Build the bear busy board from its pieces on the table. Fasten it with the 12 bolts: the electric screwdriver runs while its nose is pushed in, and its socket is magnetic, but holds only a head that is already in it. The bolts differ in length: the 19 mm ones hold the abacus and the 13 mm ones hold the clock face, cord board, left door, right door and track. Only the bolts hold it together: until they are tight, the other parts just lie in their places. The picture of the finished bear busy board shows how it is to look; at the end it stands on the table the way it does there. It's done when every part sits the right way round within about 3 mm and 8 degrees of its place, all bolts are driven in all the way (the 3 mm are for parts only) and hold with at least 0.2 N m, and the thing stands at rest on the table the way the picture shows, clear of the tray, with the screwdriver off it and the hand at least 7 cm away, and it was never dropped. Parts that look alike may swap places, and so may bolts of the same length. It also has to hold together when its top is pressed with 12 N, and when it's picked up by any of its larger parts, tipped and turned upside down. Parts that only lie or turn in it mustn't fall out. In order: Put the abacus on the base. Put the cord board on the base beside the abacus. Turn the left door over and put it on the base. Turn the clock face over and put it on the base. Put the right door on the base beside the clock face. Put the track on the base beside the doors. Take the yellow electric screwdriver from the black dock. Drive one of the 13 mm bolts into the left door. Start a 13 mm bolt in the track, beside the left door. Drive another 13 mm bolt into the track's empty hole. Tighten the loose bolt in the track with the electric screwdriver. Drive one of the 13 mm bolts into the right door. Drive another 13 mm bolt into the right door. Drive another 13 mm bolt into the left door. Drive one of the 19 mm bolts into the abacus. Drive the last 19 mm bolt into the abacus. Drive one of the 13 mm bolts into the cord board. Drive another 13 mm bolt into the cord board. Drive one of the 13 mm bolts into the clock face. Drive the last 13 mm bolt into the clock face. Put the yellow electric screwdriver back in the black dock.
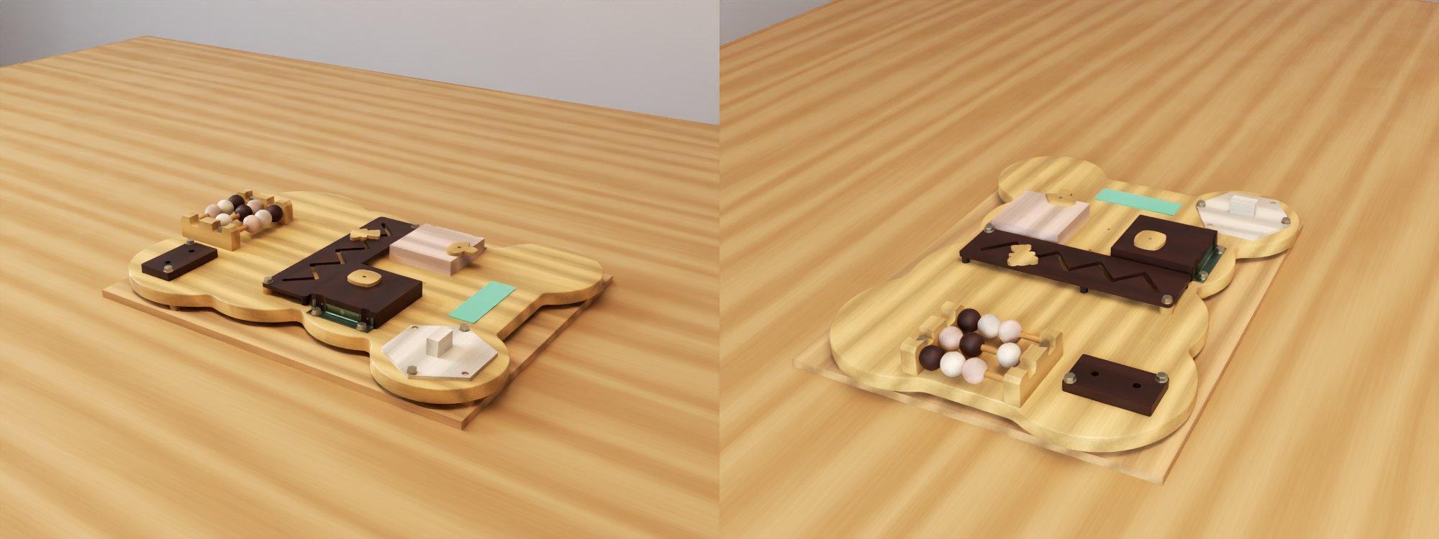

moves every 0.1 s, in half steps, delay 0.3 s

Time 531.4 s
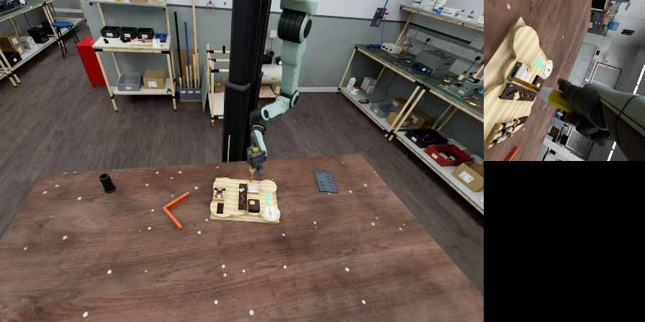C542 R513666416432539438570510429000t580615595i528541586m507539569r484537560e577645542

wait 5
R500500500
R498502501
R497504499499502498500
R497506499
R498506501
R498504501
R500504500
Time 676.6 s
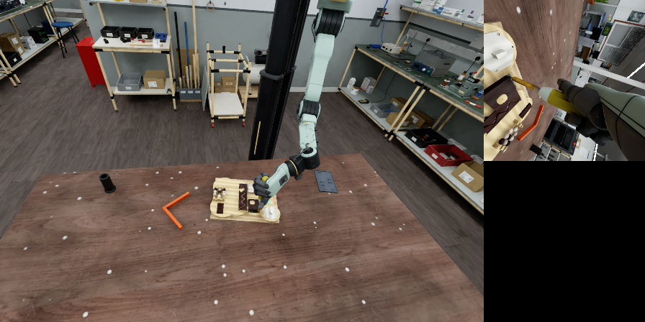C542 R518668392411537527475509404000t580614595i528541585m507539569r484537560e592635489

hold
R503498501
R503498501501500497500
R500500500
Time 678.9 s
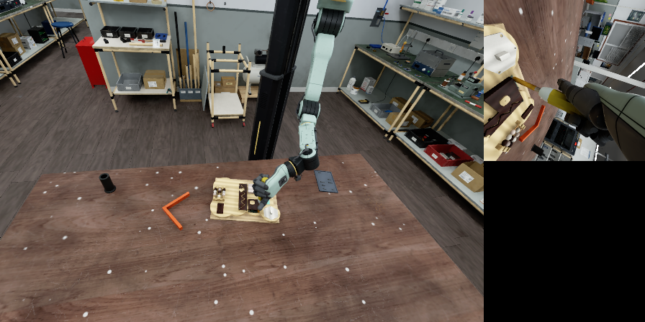C542 R518670392412538527475509404000t580614595i528541585m507539569r484537560e592635489

hold
hold
R499508503
hold
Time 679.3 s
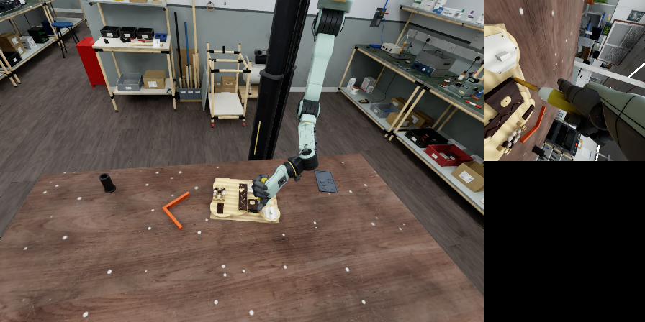C542 R518670392412539526475509404000t580614595i528540585m506539569r484537560e592635489

hold
hold
R501510502
hold
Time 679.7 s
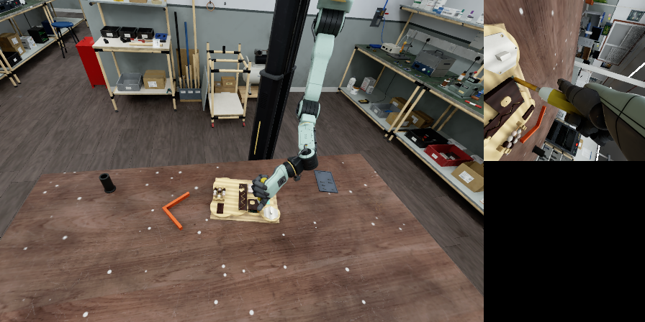C542 R518670392412539526475509404000t580614595i528540585m506539569r484537560e592635489

hold
hold
hold
hold
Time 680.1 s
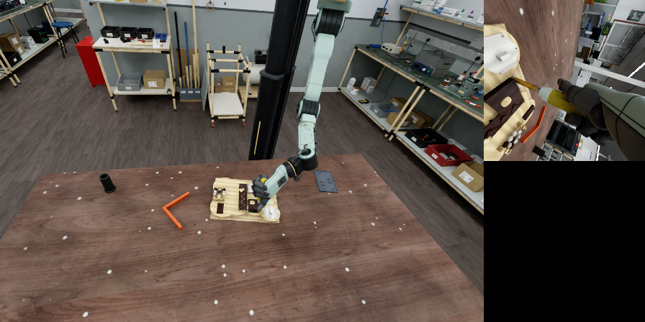C542 R518671392412539526475509404000t580614595i528540585m506539569r484537560e592635489

hold
hold
hold
R499510503
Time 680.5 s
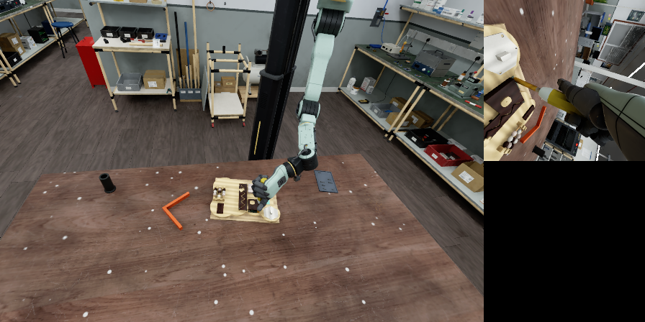C542 R518671392412539526475509404000t580614595i528540585m506539569r484537560e592635489

hold
hold
hold
R501508502
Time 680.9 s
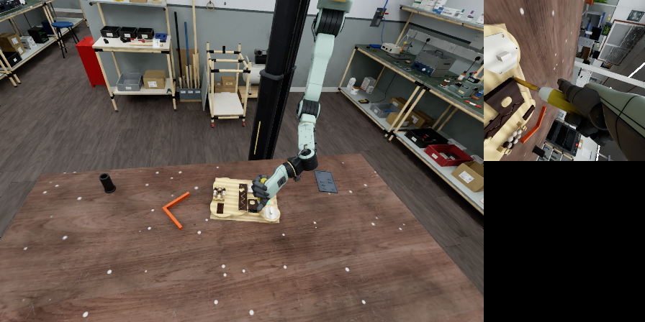C542 R518671392412539526475509404000t580614595i528540585m506539569r484537560e592635489

hold
hold
hold
R501508502
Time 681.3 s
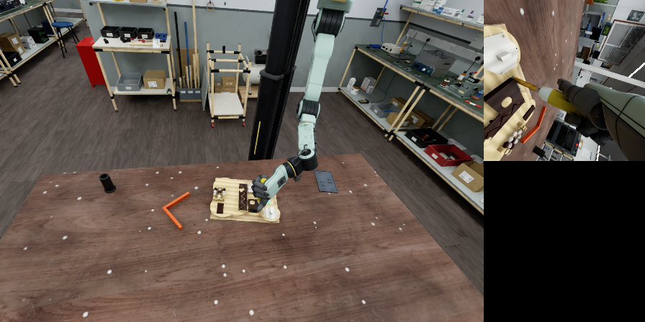C542 R518671392412539526475509404000t580614595i528540585m506539569r484537560e592635489

hold
hold
R501508502
R501510502
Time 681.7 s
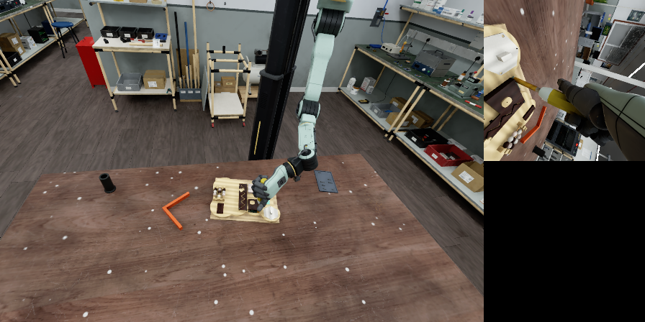C542 R518671392412539526475509404000t580614595i528540585m506539569r484537560e592634489

hold
hold
hold
hold
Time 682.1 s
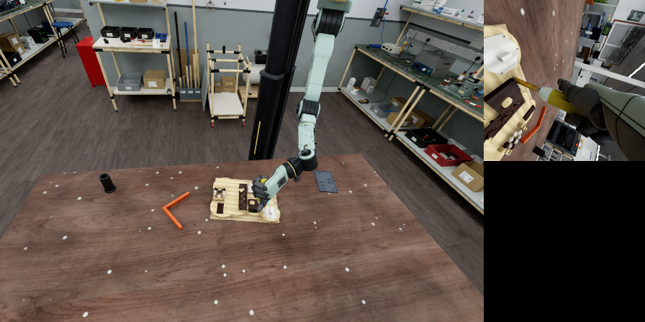C542 R518671392412539526475509404000t580614595i528540585m506539569r484537560e592634489

R499508503
hold
hold
R501510502
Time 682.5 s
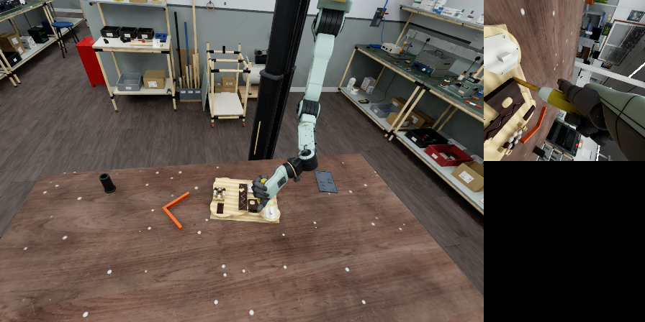C542 R518671392412539526475509404000t580614595i528540585m506539569r484537560e592634489

hold
hold
hold
hold
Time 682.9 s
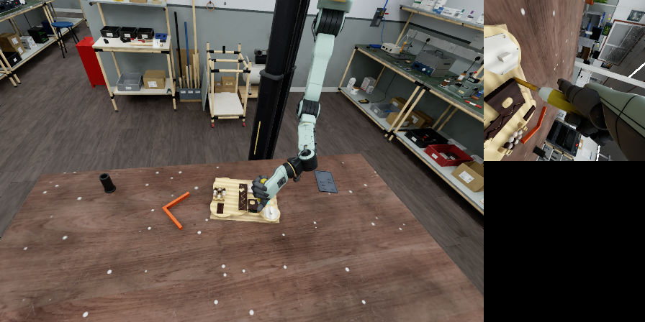C542 R518672392412539526475509404000t580614595i528540585m506539569r484537560e592634489

hold
hold
hold
hold
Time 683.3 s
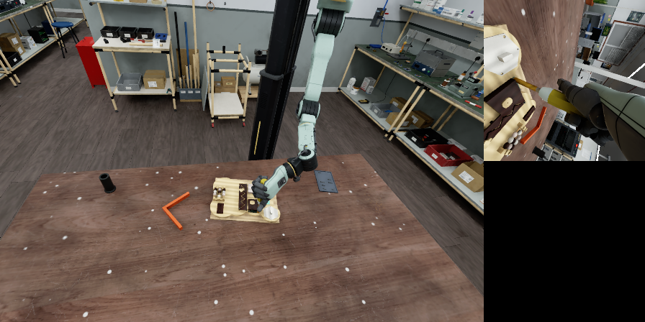C542 R518672392412539526475509403000t580614595i528541585m506539569r484537560e592634489

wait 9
R501508502
R503502501501494502500
R504496498501490502500
R504496498501490502500
R504498498501490502500
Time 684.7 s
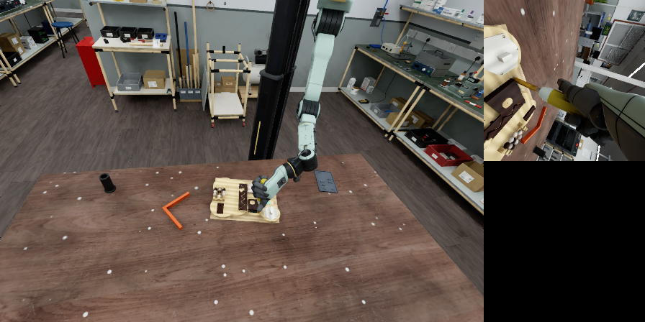C542 R518671391412539526476509403000t580614595i528540585m506539569r484537560e592635490

R504498500501498502500
R504498503502504499500
hold
R500496500
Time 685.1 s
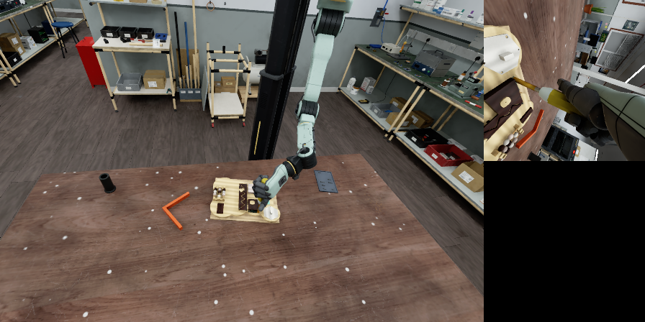C542 R518671391410538520482509402000t580614595i528541585m507539569r484537560e592636492

R501494502
R500492500
R500492500
hold
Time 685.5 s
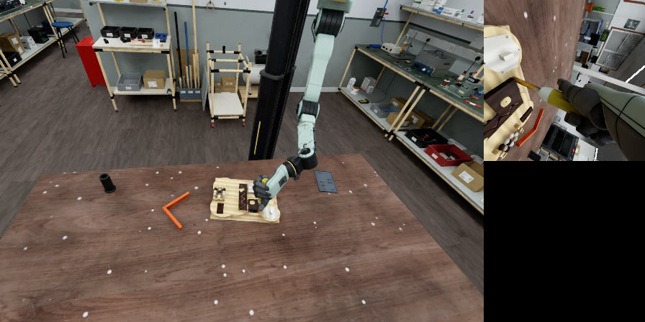C542 R518670391410538522480509402000t580614595i528541585m507539569r484537560e592636491

hold
hold
hold
hold
hold
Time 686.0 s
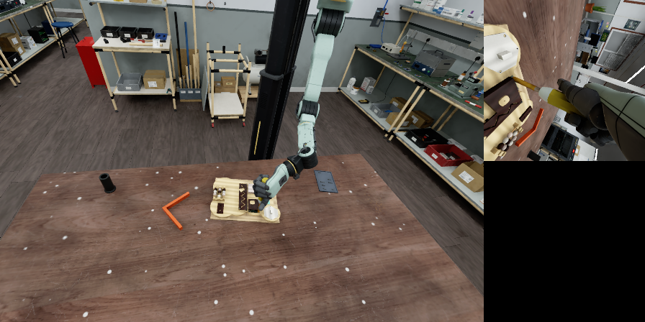C542 R518670391410538522480509402000t580614595i528541585m507539569r484537560e592636491

hold
hold
R501498502500502500500
hold
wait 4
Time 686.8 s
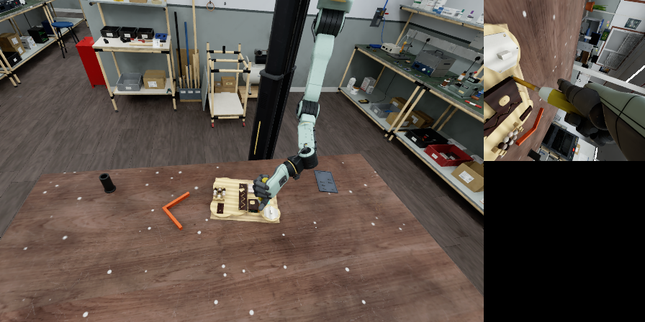C542 R518669391410537523479509403000t580614595i528541585m507539569r484537560e592636491

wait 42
R500488500
R503470501
R510462510499500494500
R523466526501500486500
R539476542504502477500
R559488557503502469500
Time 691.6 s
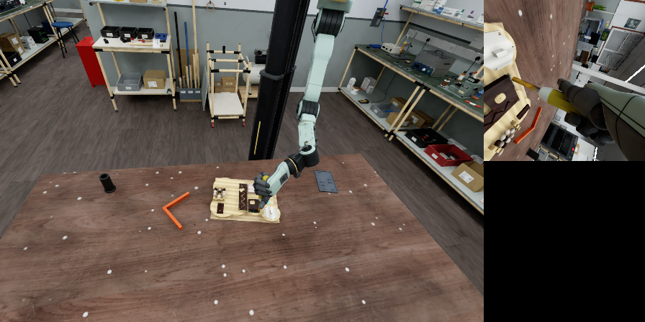C542 R519665392411539522480510403000t580614595i528541585m507539569r484537560e592637492

R569498567503504464500
R568504570505504463500
R564512567505504463500
R563524566505506463500
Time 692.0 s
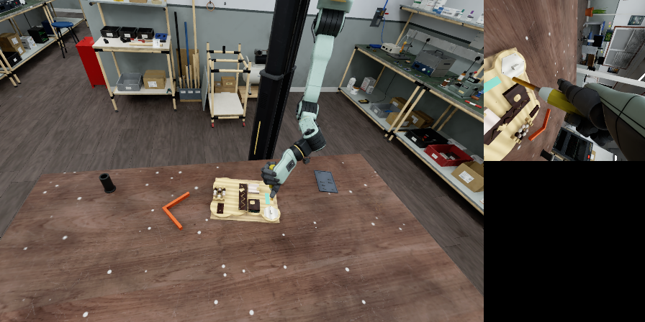C542 R531662404421556524482516403000t580614595i528541585m507539569r484537560e595642501

R565534560507508462500
R568542556508508464500
R568548554506506465500
R567550555506506465500
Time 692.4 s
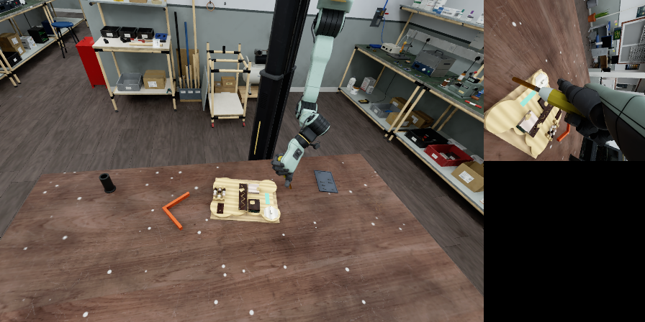C542 R547668418439574527485523404000t580614595i528541585m507539569r484537560e597646510

R565550556506506465500
R565550556506506465500
R567550555506506465500
R567550552506506465500
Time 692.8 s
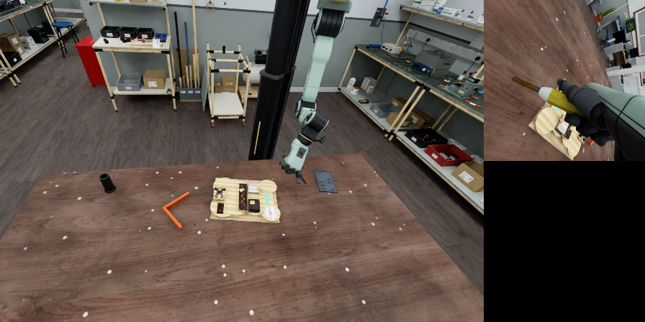C542 R562680430460586532488530405000t580614595i528541585m507539569r484537560e599649519

R567552552506506465500
R567554552506506465500
R558550548503506469500
R545546541502504474500
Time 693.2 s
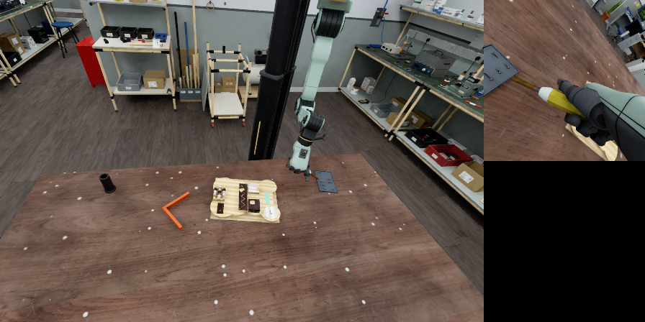C542 R579691442483591537494536407000t580614595i528541585m507539569r484537560e601651530

R531542527502504483500
R514538513502502492500
R504526503
R500512500
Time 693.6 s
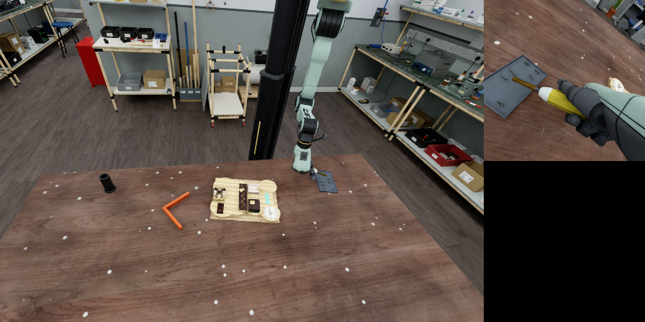C542 R590702451501592539497539408000t580614595i528541585m507539569r484537560e602652538

hold
hold
hold
hold
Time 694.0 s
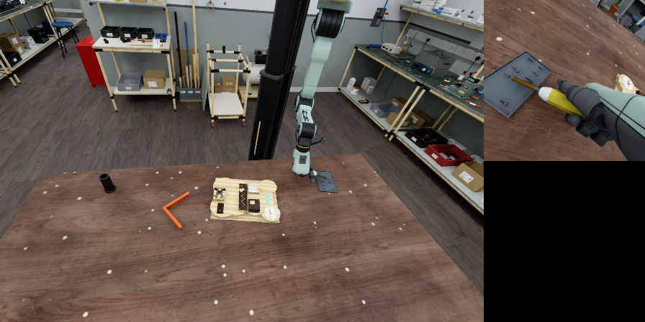C542 R590706451502592540498540408000t580614595i528541585m507539569r484537560e602652539

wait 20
R500500500
R503504501499500498500
R506506499
R509508500
R509508500
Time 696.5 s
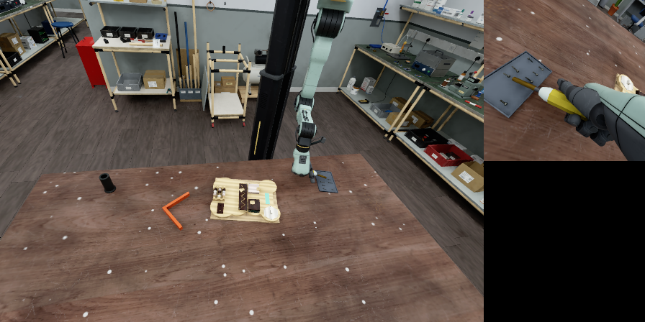C542 R590706451502592540498540408000t580614595i528541585m507539569r484537560e602652539

R509506500
R507504501
R505504502
R504504500
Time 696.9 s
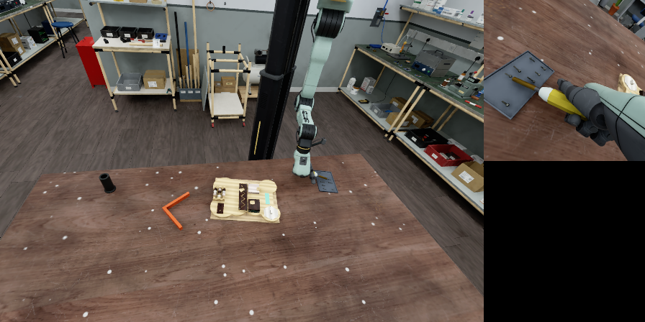C542 R592708451502592540498540408000t580614595i528541585m507539569r484537560e602652540

R506502499
R507500501498502501500
R505500502
R505498502
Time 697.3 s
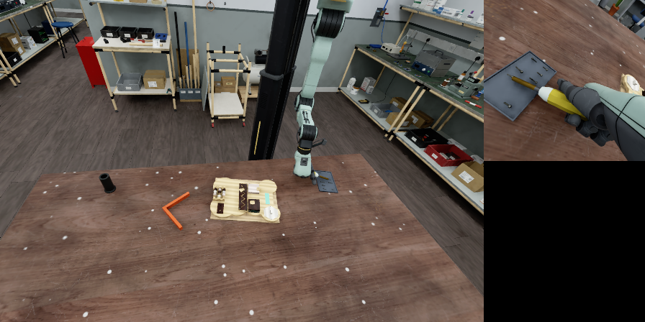C542 R594709451503592540498540408000t580614595i528540585m507539569r484537560e603652540

hold
hold
hold
hold
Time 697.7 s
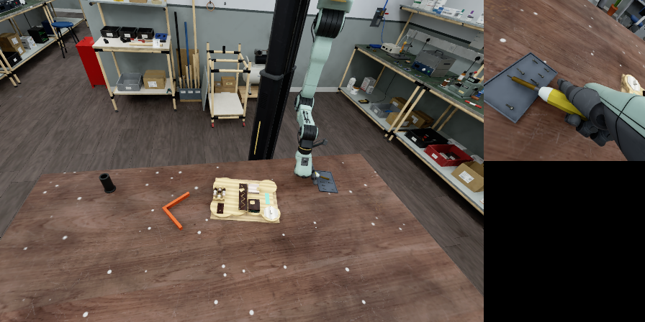C542 R595709452504592539498539408000t580614595i528540585m507539569r484537560e603652541

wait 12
R501500502
R507500505500504500500
R512500509500506500500
R511498512499506503500
R510498510
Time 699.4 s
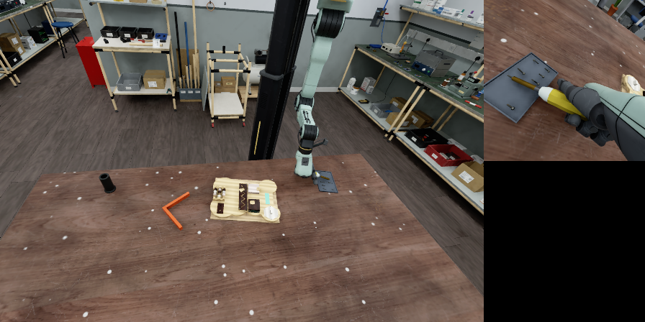C542 R596709452504592539497539408000t580614595i528540585m507539569r484537560e603652541

R507500505500502500500
hold
hold
hold
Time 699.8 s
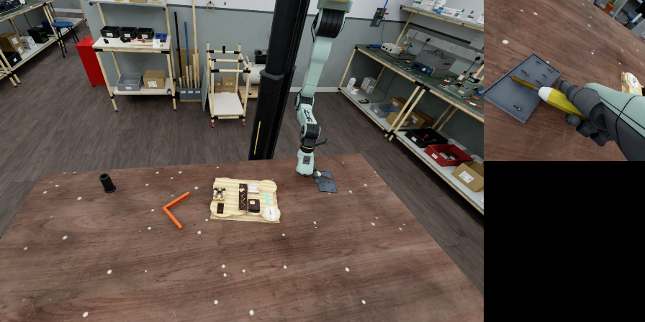C542 R598709454505592539494539408000t580614595i528540585m507539569r484537560e603652544

hold
hold
hold
R501500502
R501500506501504502500
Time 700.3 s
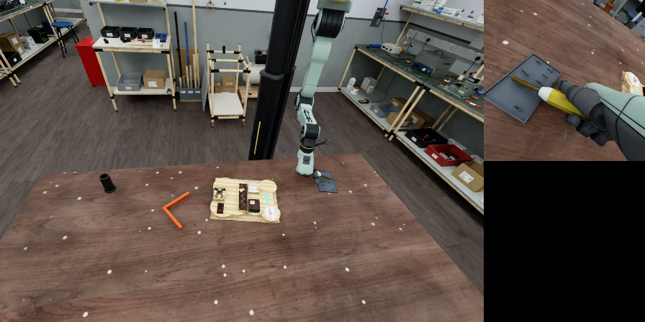C542 R598709454506592539494539408000t580614595i528540585m507539569r484537560e603652544

R503498510501506502500
hold
R502496504
R503496501
R502496499
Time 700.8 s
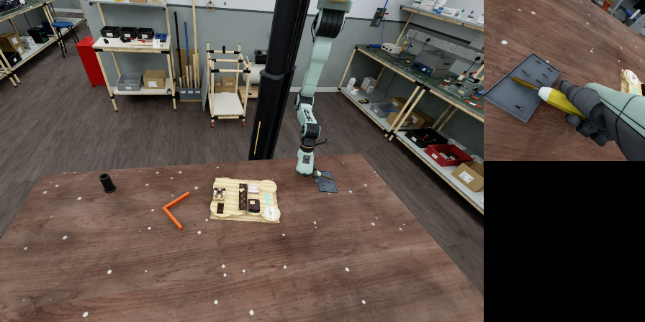C542 R598709455507592539491539409000t580614595i528540585m507539569r484537560e604652545

hold
hold
hold
R500500500
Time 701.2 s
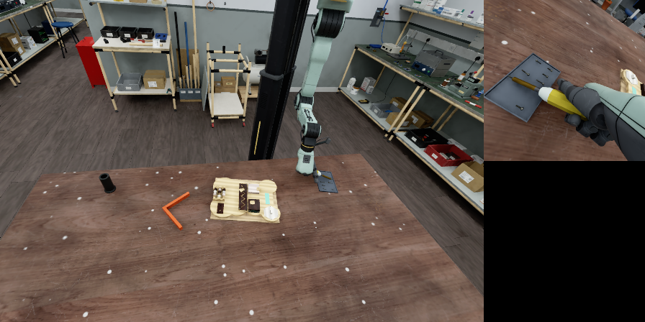C542 R598709455506592539491540409000t580614595i528541585m507539569r484537560e604652545

R497502499
R496500500
R494494501
R491490500
R490488499
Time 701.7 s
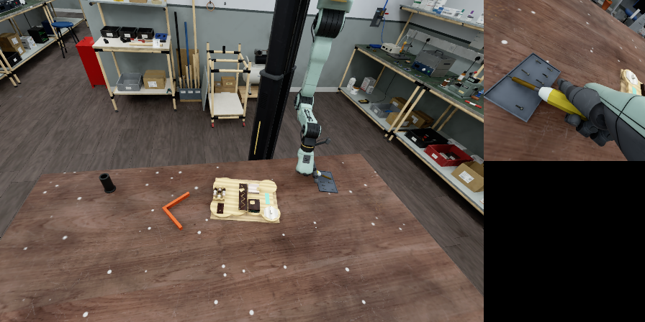C542 R598709455506592539491540409000t580614595i528541585m507539569r484537560e603652545

R488488500
R488488500
R490490499
hold
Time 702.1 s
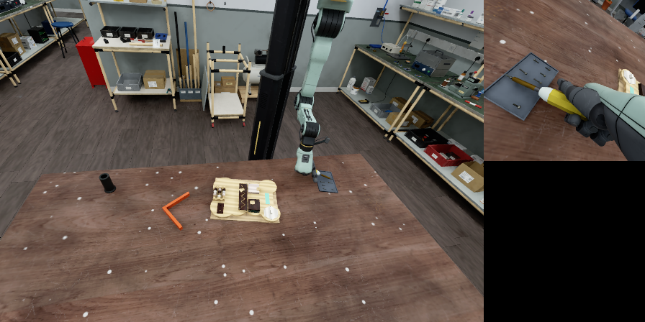C542 R596707455506592539491540409000t580614595i528541585m507539569r484537560e603652544

R498498501
hold
hold
hold
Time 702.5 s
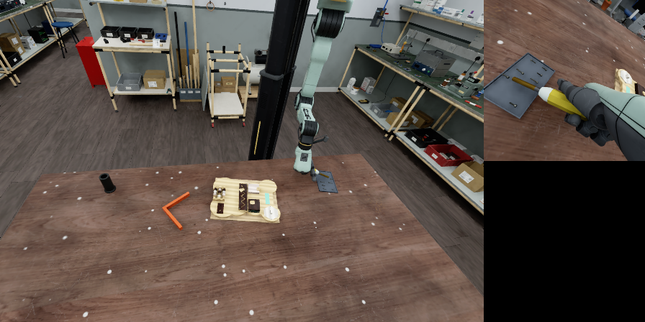C542 R594706455506592539491540409000t580614595i528541585m507539569r484537560e603652544

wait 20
R501500502497502499500
R504504507498504501500
R508508510500506500500
R510508506
R510508501
R509506500
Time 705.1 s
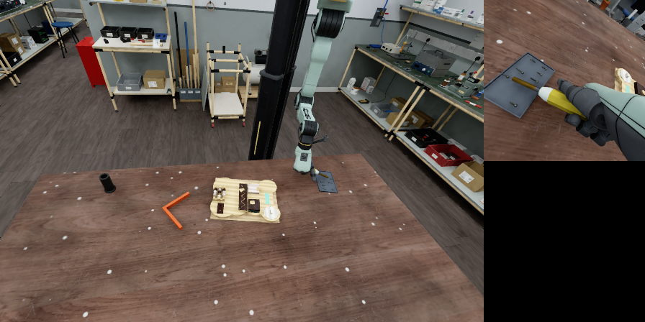C542 R595707456506592539489539409000t580614595i528541585m507539569r484537560e604652546

R509504500
R506502499
R504502500
R504502500
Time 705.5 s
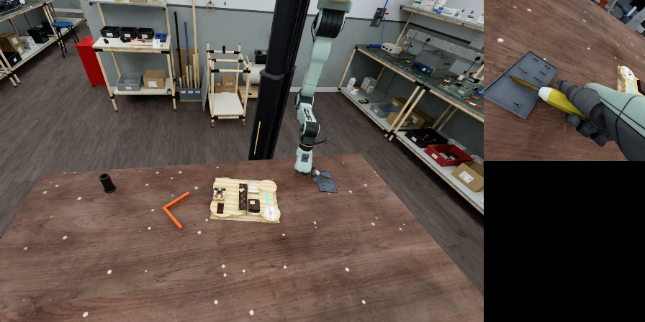C542 R597709457507592539488540409000t580614595i528541585m507539569r484537560e604652547

hold
hold
hold
hold
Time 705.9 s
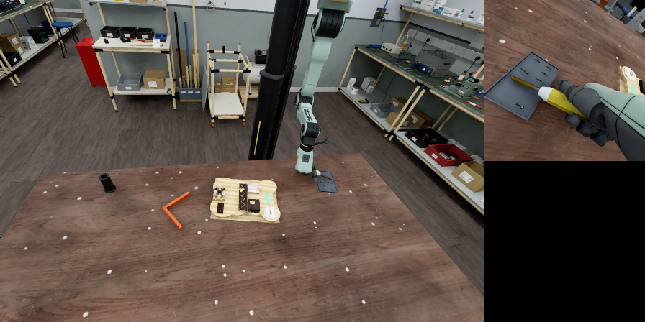C542 R598709457508592539488539409000t580614595i528540585m507539569r484537560e604652547

hold
hold
hold
hold
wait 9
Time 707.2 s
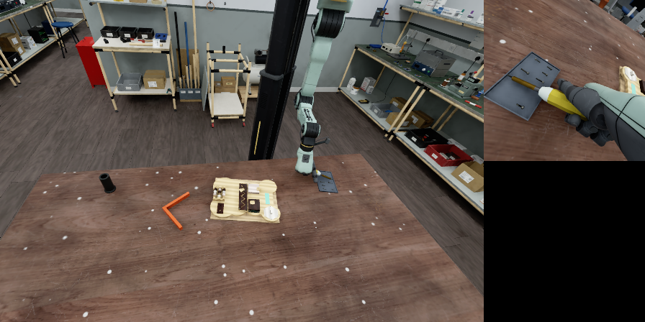C542 R598709457508592539488539409000t580614595i528540585m507539569r484537560e604652547

hold
R503498501
R504498500
hold
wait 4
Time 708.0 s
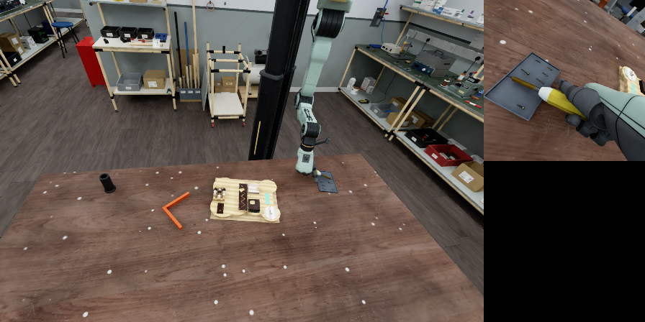C542 R598709457508592539488539409000t580614595i528540585m507539569r484537560e604652547

hold
R502498499
R501496497
hold
R502496499
R500496500
hold
